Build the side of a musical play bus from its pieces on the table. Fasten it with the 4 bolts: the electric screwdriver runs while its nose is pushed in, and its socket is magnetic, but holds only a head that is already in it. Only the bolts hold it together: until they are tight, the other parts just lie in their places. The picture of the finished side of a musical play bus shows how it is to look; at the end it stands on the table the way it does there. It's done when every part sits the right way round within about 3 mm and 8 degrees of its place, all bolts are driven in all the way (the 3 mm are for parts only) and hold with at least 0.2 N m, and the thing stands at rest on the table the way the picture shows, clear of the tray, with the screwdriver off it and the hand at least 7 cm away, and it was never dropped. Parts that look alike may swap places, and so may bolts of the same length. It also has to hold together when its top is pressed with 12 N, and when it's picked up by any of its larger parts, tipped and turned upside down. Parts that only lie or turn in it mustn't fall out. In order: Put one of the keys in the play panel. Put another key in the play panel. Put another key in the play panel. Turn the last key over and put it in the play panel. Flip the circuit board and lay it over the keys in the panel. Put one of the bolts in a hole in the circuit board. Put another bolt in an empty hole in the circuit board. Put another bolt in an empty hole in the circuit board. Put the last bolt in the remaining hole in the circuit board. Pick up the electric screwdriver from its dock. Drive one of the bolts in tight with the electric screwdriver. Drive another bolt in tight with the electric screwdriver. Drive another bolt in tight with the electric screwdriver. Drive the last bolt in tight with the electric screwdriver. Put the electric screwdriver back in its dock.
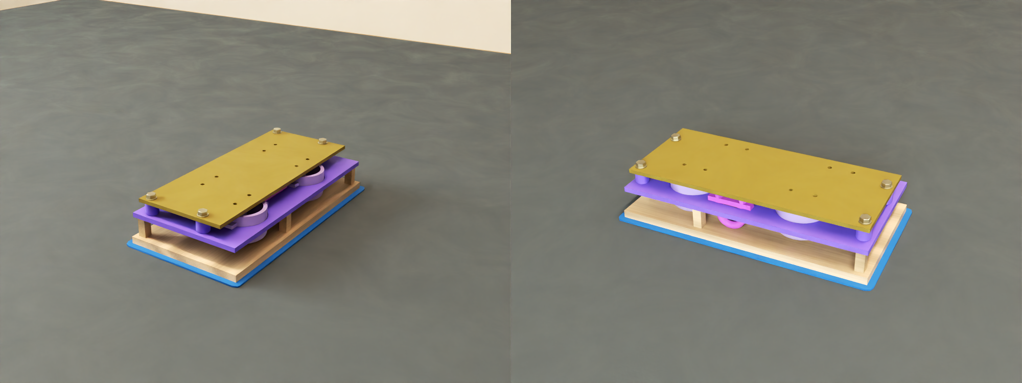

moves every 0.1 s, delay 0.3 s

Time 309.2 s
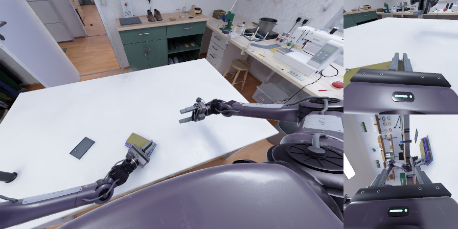C554 R510624334406499466499600500078e610570298 L474654312557523579578515439011e383588234

hold
hold
hold
hold
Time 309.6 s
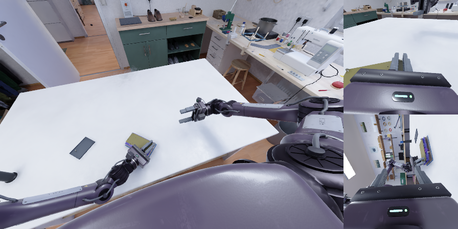C554 R510624334406499466499600500078e610570298 L474654312557523579578515439011e383588234

hold
hold
hold
hold
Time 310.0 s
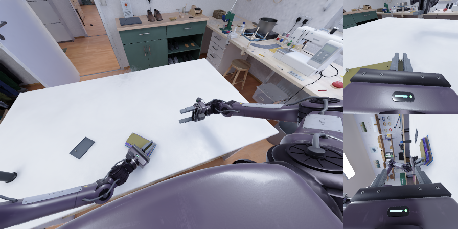C554 R510624334406499466499600500078e610570298 L474654312557523579578515439011e383588234

hold
hold
hold
hold
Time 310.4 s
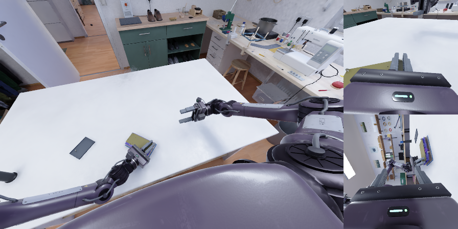C554 R510624334406499466499600500078e610570298 L474654312557523579578515439011e383588234

hold
hold
hold
hold
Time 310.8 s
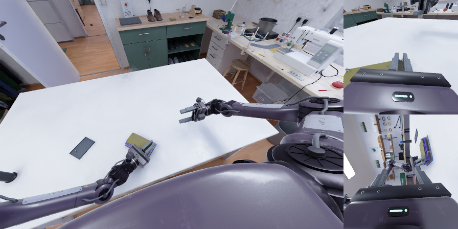C554 R510624334406499466499600500078e610570298 L474654312557523579578515439011e383588234

hold
hold
hold
hold
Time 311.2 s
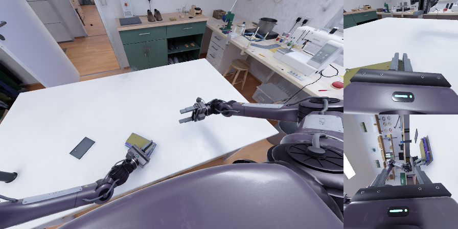C554 R510624334406499466499600500078e610570298 L474654312557523579578515439011e383588234

hold
hold
hold
hold
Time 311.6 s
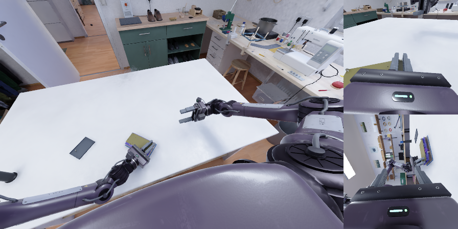C554 R510624334406499466499600500078e610570298 L474654312557523579578515439011e383588234

hold
hold
hold
hold
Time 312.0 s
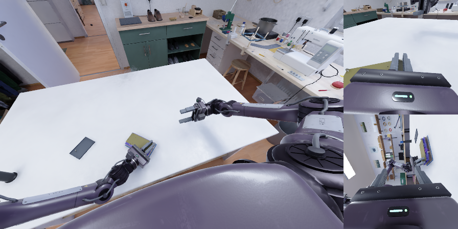C554 R510624334406499466499600500078e610570298 L474654312557523579578515439011e383588234

hold
hold
hold
hold
